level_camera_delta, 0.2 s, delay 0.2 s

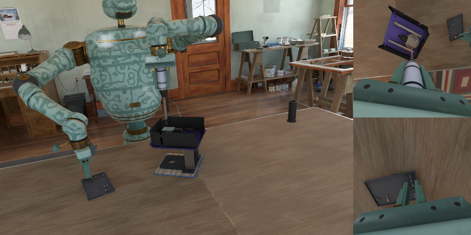R -396 505 841, 0 100 1, -50 0 86, 15. L -74 211 964, -1 100 -1, -100 -1 7, 36. Base. Camera 537, -3 34 94, 100 9 0

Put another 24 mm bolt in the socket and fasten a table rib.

R500500500 L500509501500500500490 B500500500
